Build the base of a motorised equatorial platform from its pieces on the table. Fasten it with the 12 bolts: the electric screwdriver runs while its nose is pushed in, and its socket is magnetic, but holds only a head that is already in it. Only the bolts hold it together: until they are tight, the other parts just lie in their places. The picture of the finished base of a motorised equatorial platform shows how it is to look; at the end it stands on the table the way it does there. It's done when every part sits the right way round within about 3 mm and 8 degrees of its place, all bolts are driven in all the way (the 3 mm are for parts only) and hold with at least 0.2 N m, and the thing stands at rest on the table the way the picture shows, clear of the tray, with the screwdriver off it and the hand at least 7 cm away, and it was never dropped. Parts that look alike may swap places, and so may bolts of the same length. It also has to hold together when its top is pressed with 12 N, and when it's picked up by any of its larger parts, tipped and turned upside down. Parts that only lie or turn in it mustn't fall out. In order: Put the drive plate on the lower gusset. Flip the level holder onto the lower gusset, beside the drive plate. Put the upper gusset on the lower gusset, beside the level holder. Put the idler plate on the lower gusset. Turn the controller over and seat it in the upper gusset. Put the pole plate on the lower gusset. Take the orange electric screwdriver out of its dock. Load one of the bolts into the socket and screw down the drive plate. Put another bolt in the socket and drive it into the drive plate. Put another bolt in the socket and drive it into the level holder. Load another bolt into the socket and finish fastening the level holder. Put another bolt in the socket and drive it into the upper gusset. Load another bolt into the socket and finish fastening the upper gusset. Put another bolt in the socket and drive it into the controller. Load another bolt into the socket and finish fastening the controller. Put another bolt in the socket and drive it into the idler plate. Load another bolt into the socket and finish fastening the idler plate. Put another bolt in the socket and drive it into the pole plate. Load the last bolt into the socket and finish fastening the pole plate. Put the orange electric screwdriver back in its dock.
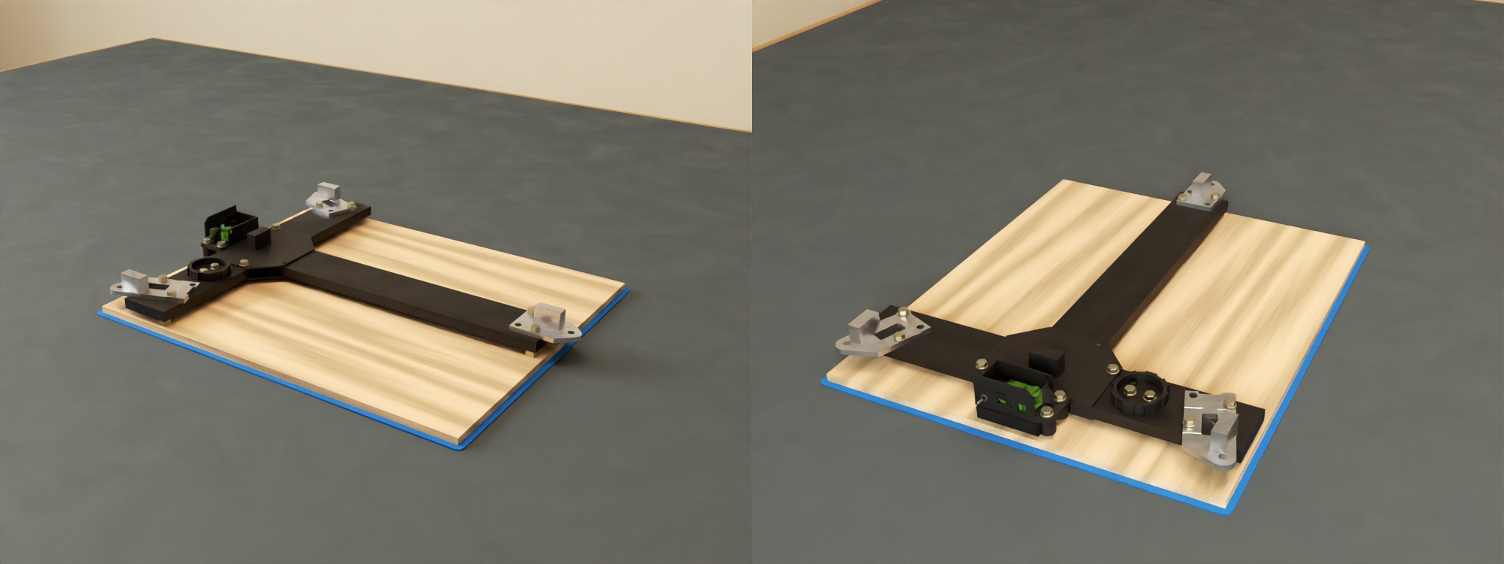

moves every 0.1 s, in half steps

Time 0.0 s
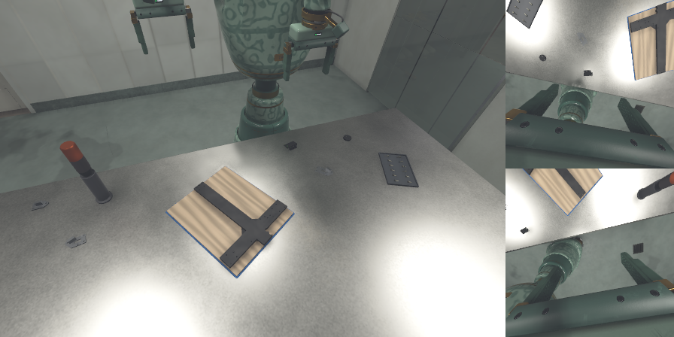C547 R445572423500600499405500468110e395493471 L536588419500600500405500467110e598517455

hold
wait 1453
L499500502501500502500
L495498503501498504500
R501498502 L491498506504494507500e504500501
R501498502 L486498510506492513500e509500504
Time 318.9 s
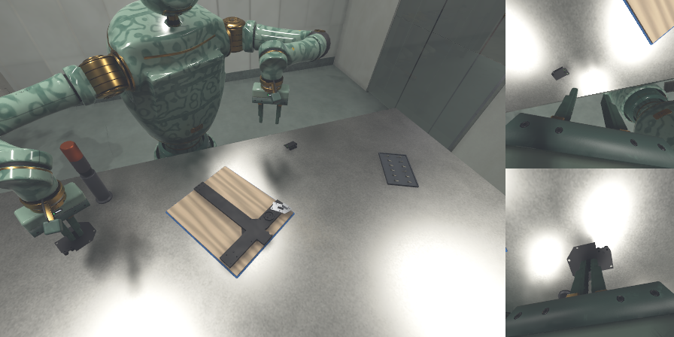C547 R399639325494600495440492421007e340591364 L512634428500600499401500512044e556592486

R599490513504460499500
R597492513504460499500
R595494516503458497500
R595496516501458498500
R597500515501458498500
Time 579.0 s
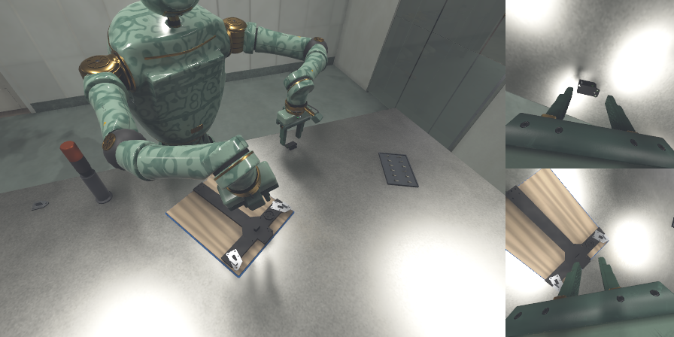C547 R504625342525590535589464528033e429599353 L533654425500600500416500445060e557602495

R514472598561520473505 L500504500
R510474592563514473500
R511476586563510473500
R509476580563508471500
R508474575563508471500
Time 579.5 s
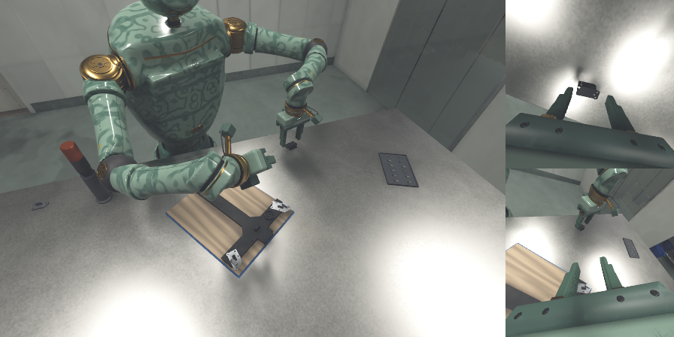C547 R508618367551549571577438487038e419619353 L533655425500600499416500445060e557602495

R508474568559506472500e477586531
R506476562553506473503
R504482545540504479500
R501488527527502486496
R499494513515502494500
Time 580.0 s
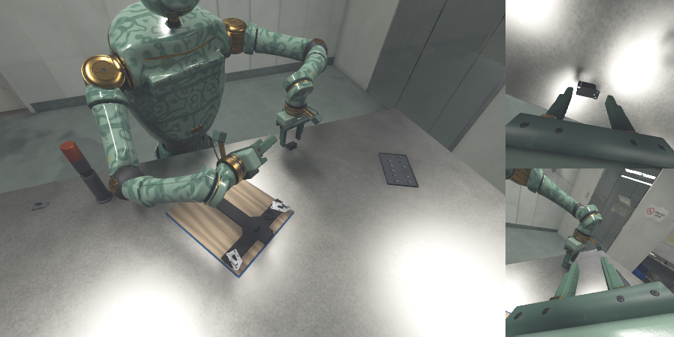C547 R509613381560506580563436457041e415637362 L533655425501600499416500445060e557602495

hold
hold
hold
hold
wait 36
L499502502500500500496
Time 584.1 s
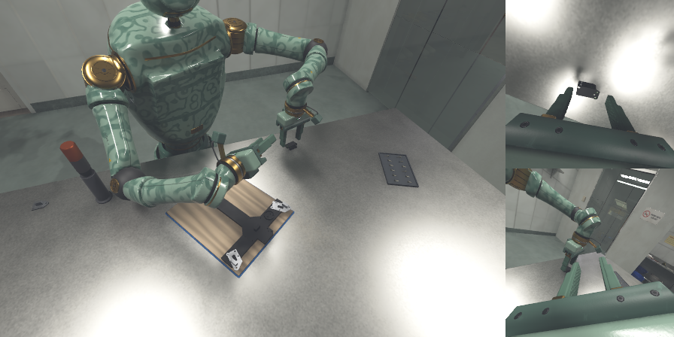C547 R509613382560504580563436455035e415638363 L533655425500600499416500445058e557602495

L501512504
L503518505500502500500
L503520503
L499518502500500500497
L498516501
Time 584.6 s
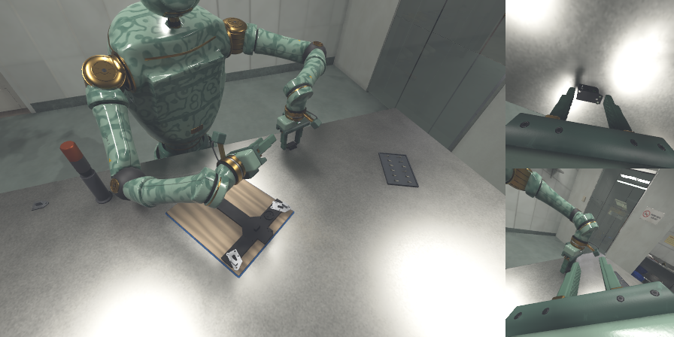C547 R509613382560504580563436455035e415638362 L533660426500600500416500446053e557605496

L501512502
L501506502
hold
hold
L498498501500500500460
L500498500500500500460
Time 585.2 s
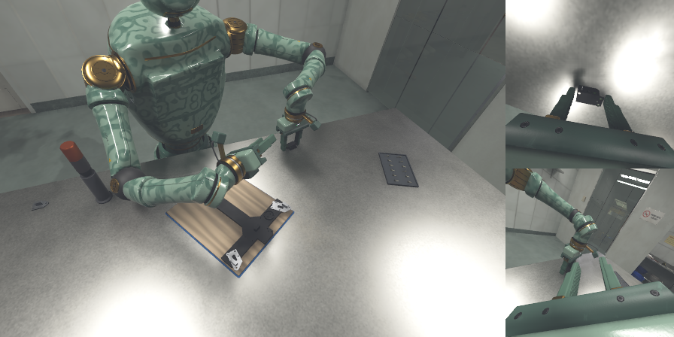C547 R509613382560504580563436455035e415638362 L533661426500600500416500446044e557606496

L500498500500500500460
L498500501500500500490
L498500501500500500490
L498498501500500500490
hold
hold
hold
hold
L501500502
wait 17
L500496500
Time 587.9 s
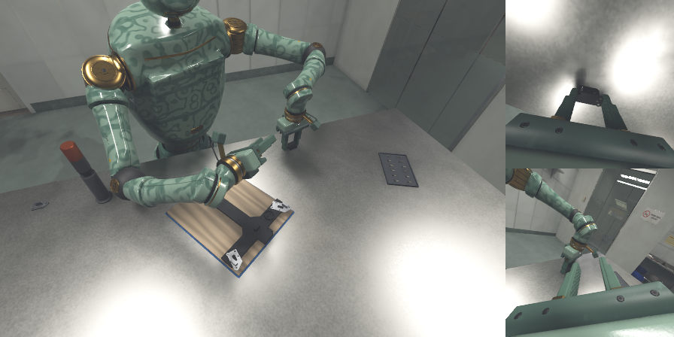C547 R509613382560504580563436455035e415638363 L533661426500600500416500446044e557606496

L500484500
L498468501
L498450501496502501500
L497440495493504504500
L491440484484506510500
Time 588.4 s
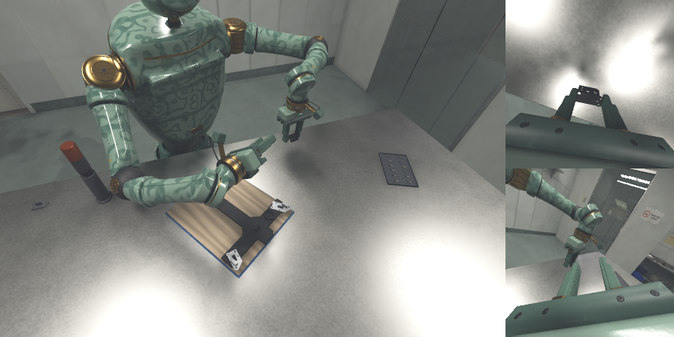C547 R509613382560504580563436455035e415638362 L533649425498600495415496448044e558601497

L486444471472508518500
L481446460461512525500
L477450454454516529500e496540532
L476450450449518532500
L476448449447518533500
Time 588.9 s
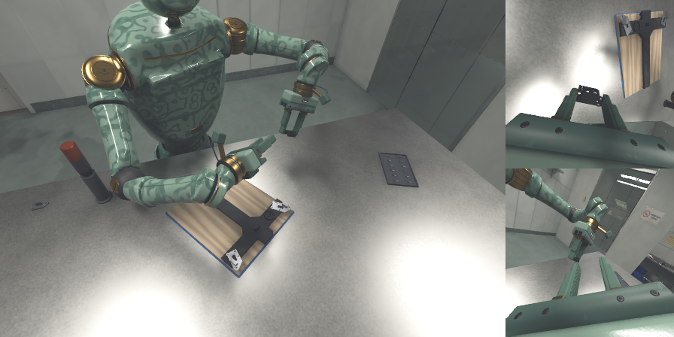C547 R509613382560504580563436455035e415638362 L527634413470586459415456470044e557607504

L478448448447516533500
L478448448447516533500
L476448450449516532500
L477448452449516532500
L477450452449516532500
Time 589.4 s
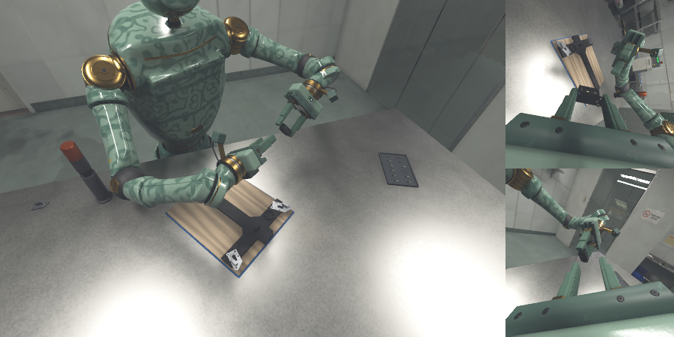C547 R509613382560504580563436455035e415638362 L521619400440545434432428512044e553620504

L474452451449516532500
L470460450456514528500
L467472455466510521500
L470486465480504511500
L477496475491500505500
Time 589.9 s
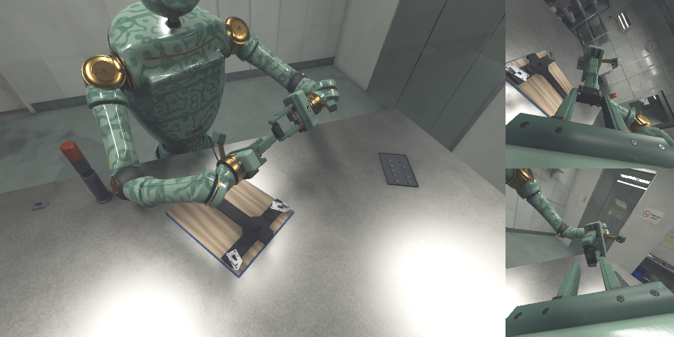C547 R509613382560504580563436455035e415638362 L514611388428511431449424541044e545634492

L487500489
hold
hold
hold
hold
hold
L498498501
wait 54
R501500502499500498497
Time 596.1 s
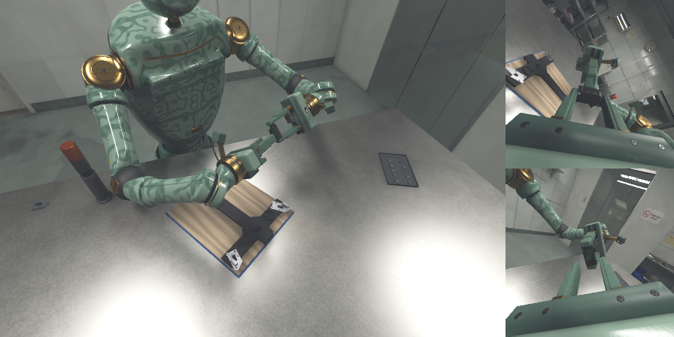C547 R509613382560503580562436455035e415638363 L513611387428511431449424541044e544635491

R505498509499500498507
R509496518
R513496524498502501500
R514498523
R513498519
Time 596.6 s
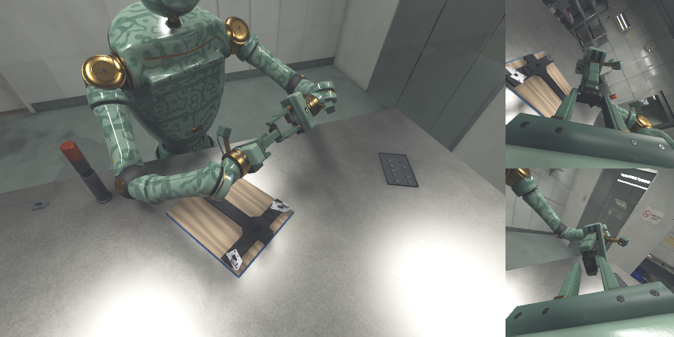C547 R513613387561504579562435455032e417639364 L513611387428511431449424541044e544635491

R511498518500500500503
R505498511
R501500504500500500496
hold
R499498502500500500469
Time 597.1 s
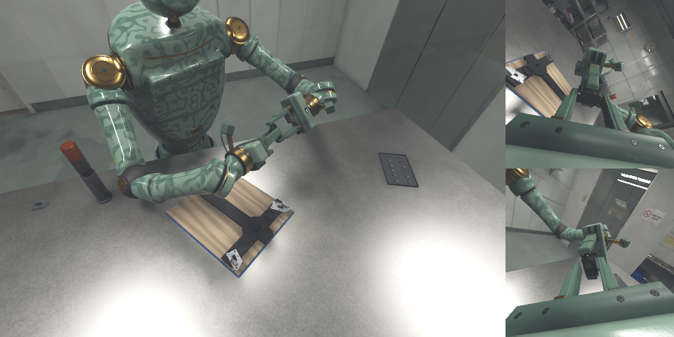C547 R514613388561504579562435455022e418639365 L513611387428511431449424541044e544635491

R499498502
hold
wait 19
L500500500500500500515
hold
hold
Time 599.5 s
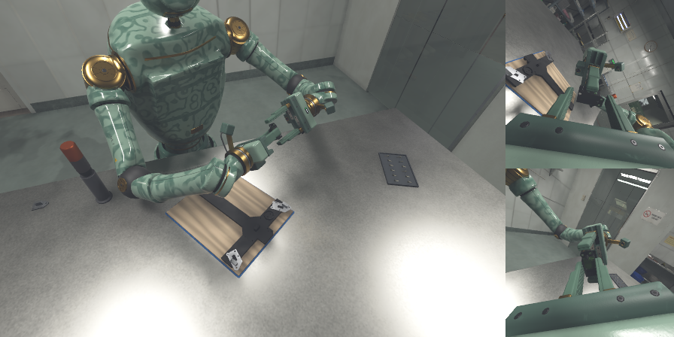C547 R514613388561504579562435455022e418639365 L513611387428511431449424541059e544635491

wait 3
L499498502
R494498491 L507496511
R485496481501500502500 L518496522502500499500
R480494466502502508500 L520500534508502492500
R480494447502502516500 L519508547514504482500
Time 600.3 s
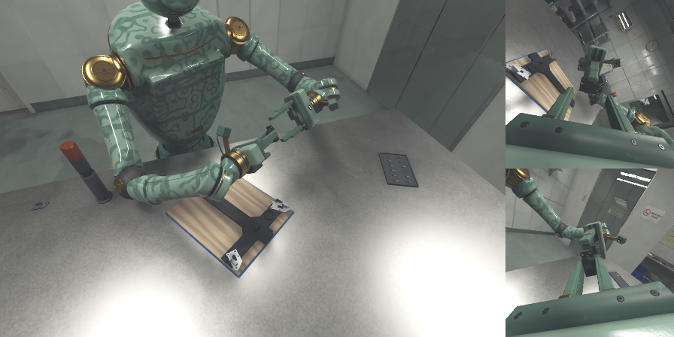C547 R512612384562505579563438454022e416638363 L516611392428515432447425539059e546633495

R486492433501502529500 L508516552525504469500
R499488426503504541500 L494524553534506458500
R506498422499508550500 L488530555538508450500
R508516421492512556500 L486534557540508448500
R504536429482514557500 L488534557542508447500
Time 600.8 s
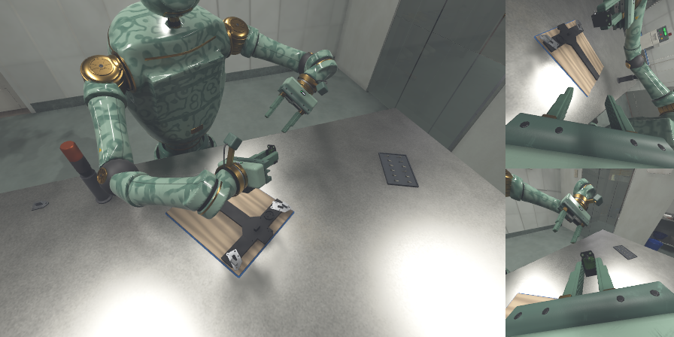C547 R511612363559530575580467450022e418618353 L515619406441560447422442522059e555616501

R501554442473514555500 L490534556542506449500
R499564451468514552500 L491534558542506447500
R498562455463512549500 L493536560542508447500
R499558457459512546500 L495536557542508449500
R500554461454512545500 L496534553541508452500
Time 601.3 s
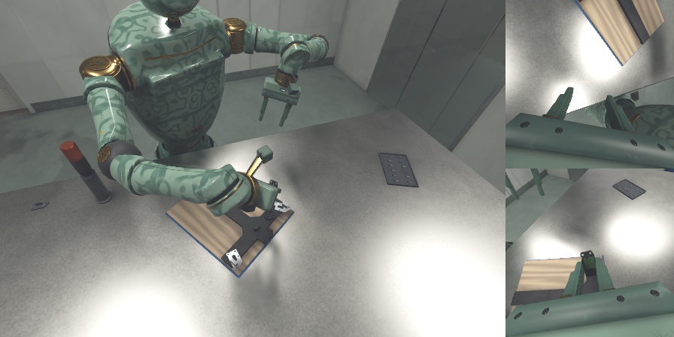C547 R511628349542574552583492446022e426603352 L513630422478596481403480511059e558597495

R496552462452512544500 L497524542533506460500
R495548464453510542500 L498514530521504471500
R495548464455510539500 L496508518512502484500
R495550466454510537500
R495550474463506531500
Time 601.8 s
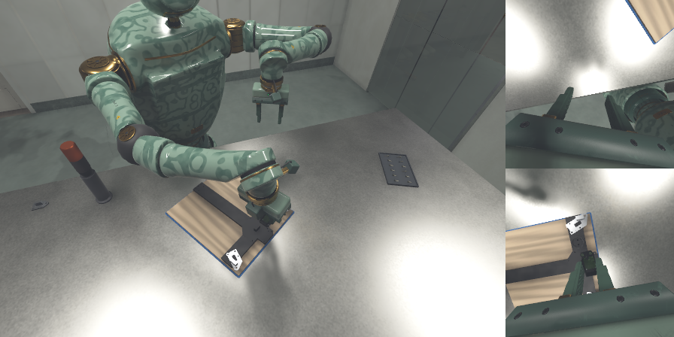C547 R509642338510599511579499438022e438597358 L512635429501600499401501512059e556588487

R498548484477504521500
R498544492488502509500
R499536498495500503500
R500522500
hold
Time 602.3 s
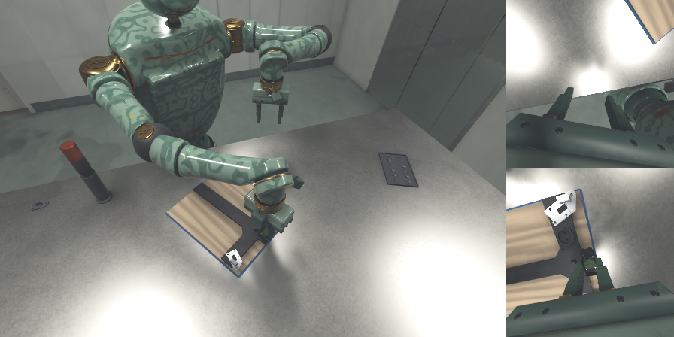C547 R509652335499600500577500437022e443600362 L512635429500600499401500512059e556588487

hold
hold
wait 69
R498502501
R498508501498500501500
R498510501e495500497
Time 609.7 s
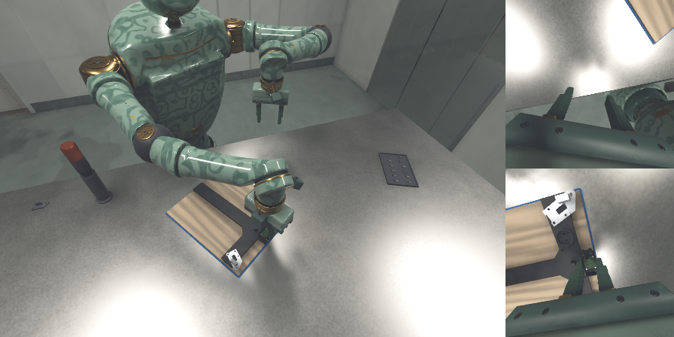C547 R509653335499600499577500437022e443600362 L512635429500600499401500512059e556588487

R499508502
R500504500
R500504500
R500504500
hold
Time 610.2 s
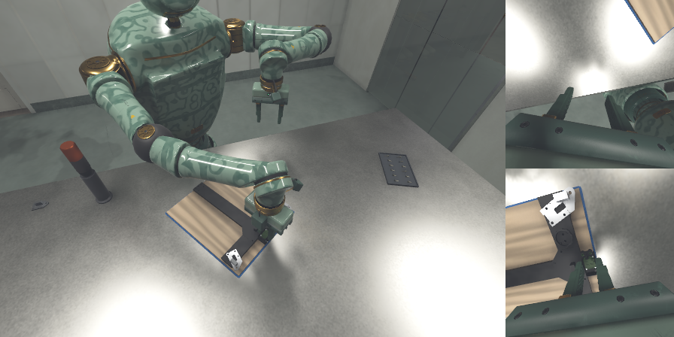C547 R509655335500600499577500437022e443600362 L512635429500600499401500512059e556588487

R500504500498500501500
hold
hold
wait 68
R500504500500500500515
R500504500500500500506
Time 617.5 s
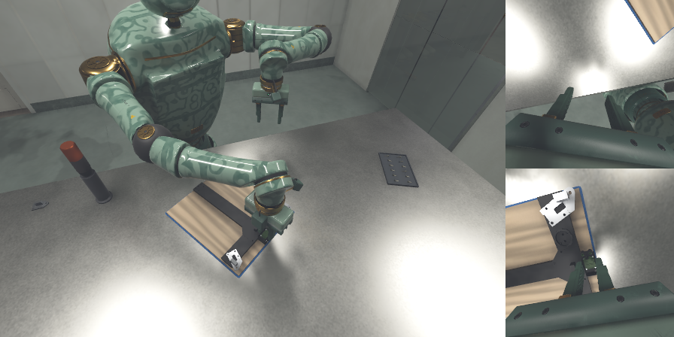C547 R509655335500600499578499437027e442600362 L512635429500600499401500512059e556588487

R500502500
hold
hold
hold
hold
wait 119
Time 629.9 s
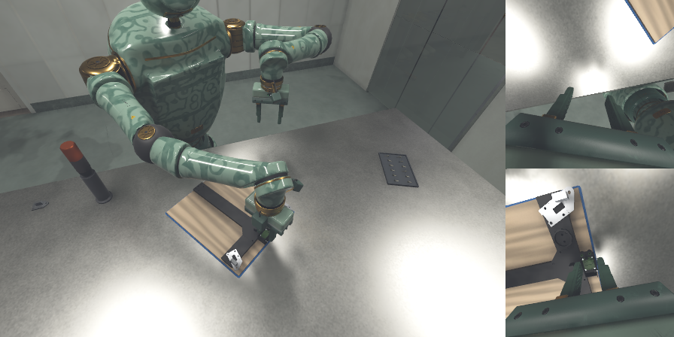C547 R509655335499600498578499437028e443601362 L512635429500600499401500512059e556588487

R498494501
R498484501
R498472501
R498458501
R499452502
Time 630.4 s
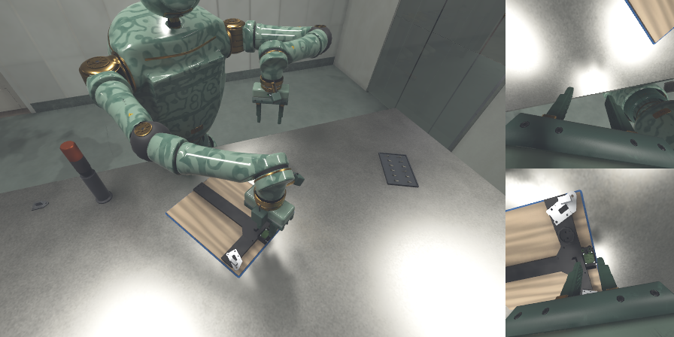C547 R509648335500600498578499437028e442598362 L512635429500600499401500512059e556588487

R499460502
R499476502
R498488501
hold
hold
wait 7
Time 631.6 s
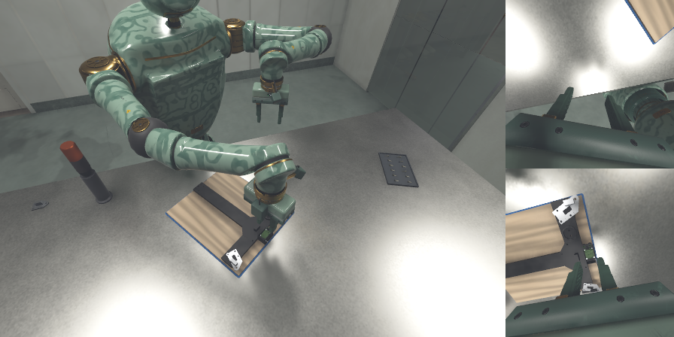C547 R509644335499600498578499437028e442595361 L512635429500600499401500512059e556588487

B502504494
B505514482
B509524469
B512529460
B513531458
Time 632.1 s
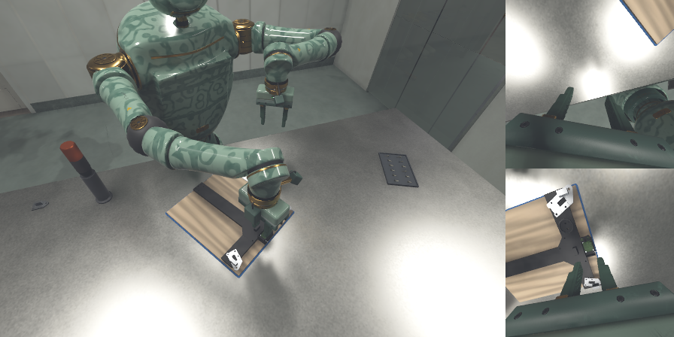C547 R505644331499600498572499430028e440595363 L516635424500600499402500520059e565588478

B511527464
B507518476
B503509488
B503513484
B506525470
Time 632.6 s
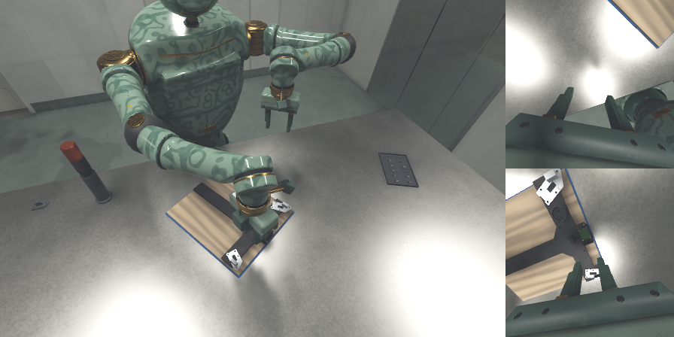C547 R499644327500600499565499424028e439595365 L519634419500600499404501530059e574588468

B508535458
B509538454
B507531462
B504517477
B501510486
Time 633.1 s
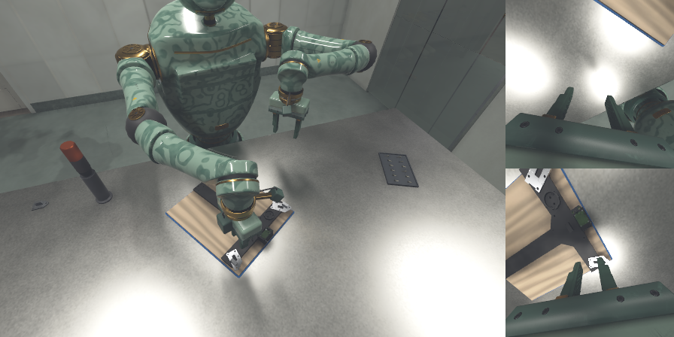C547 R492644325499600499554499416028e437595371 L525635413500600499409500543059e585588454

B501517479
R501498502 B502530464
B503537455
B503536455
B502527466
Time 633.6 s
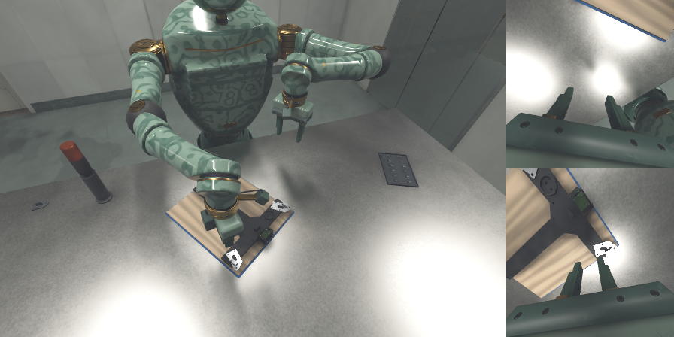C547 R483644326499600499542499409028e435595379 L528635409500600499416500554059e592588442

B500513483
B499512486
B498522473
B497533459
B497538454
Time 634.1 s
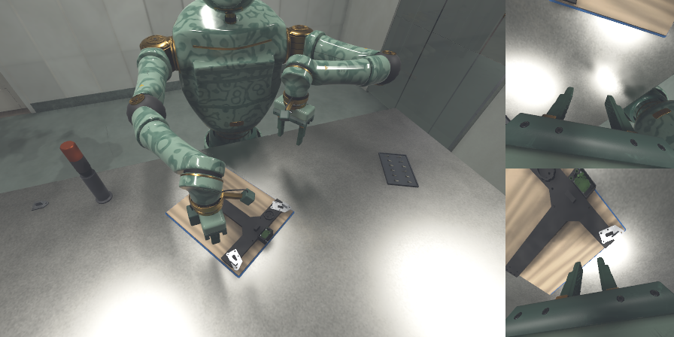C547 R476644329499600499532499405028e433595387 L528635407500600499422500563059e597588433

B497534458
B498522473
hold
hold
hold
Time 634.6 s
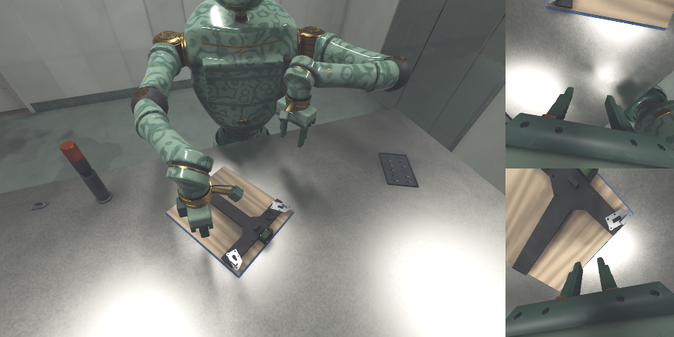C547 R470644332499600499524499403028e432595393 L529635405500600499428500569059e599588426

hold
hold
hold
hold
hold
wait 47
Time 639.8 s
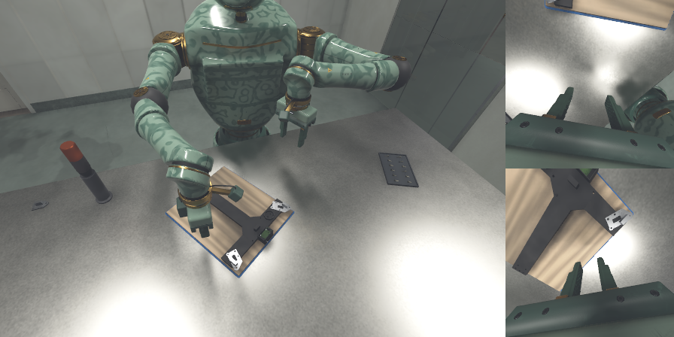C547 R470644333499600499524499403028e433595393 L529635405500600499428500569059e599588426

R497498505
R485496514
R470496527
R454494545
R440492562500498500503
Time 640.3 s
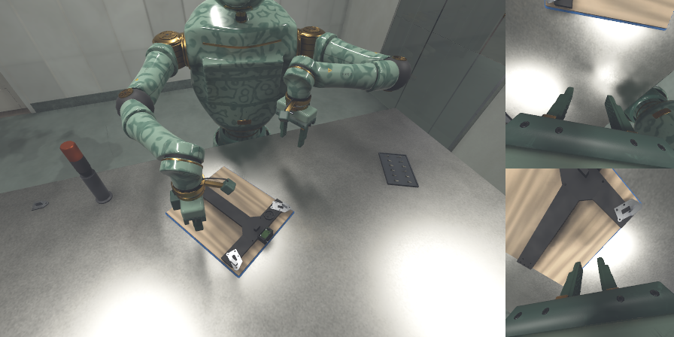C547 R464643338499600498524499403028e419597394 L529635405500600499428500569059e599588426

R432490570
R430490571502498499497
R428492571
R428492571
R428488571504498501500
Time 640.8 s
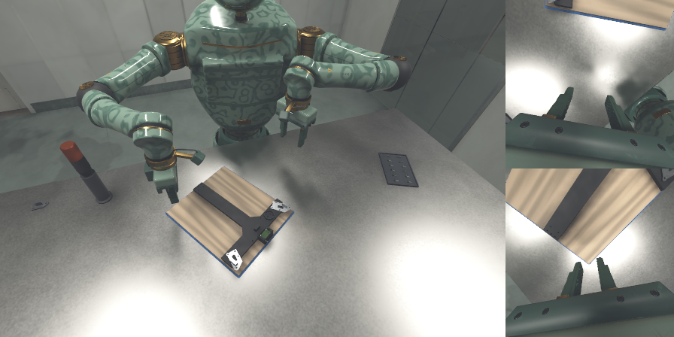C547 R445641357499600497526498403027e391596404 L529635405500600499428500569059e599588426

R430488573
R430490573502498499500
R430490573502498499503
R430490571
R429490569502498501496
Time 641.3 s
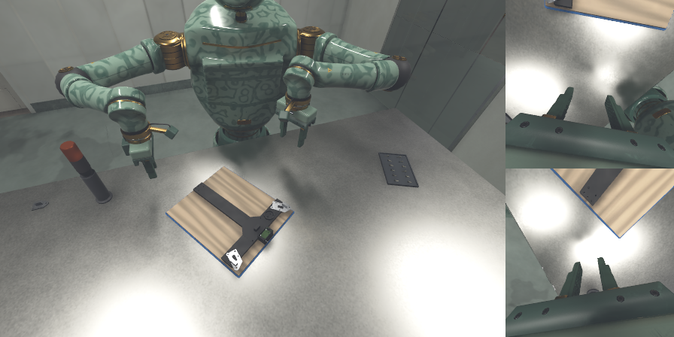C547 R426638377499600498528498404030e370594421 L529635405500600499428500569059e599588426

R430490571
R430490571
R430488571502498499500
R429486569
R429486569
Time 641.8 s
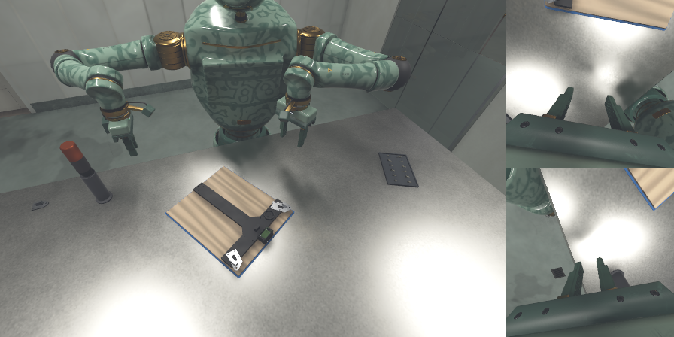C547 R407635396499600498529498404026e355592445 L529635405500600499428500569059e599588426

R426490565502498499503
R418492555
R408492541502498501495
R403494518
R404498497e499504542
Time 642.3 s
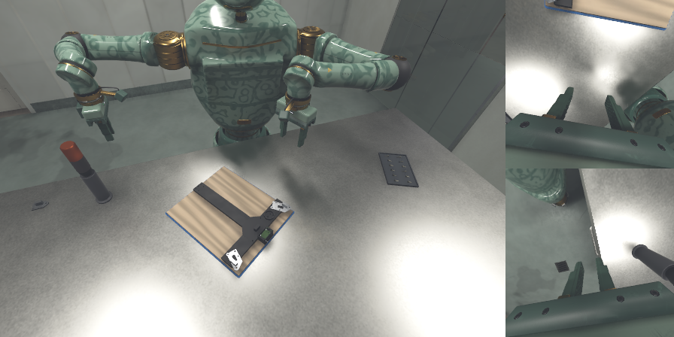C547 R383633408499600499531500405024e351589471 L529635406500600499428500569059e599588426

R404502480500498500500
R408504467
R415508452
R420514441501498502500
R431520429
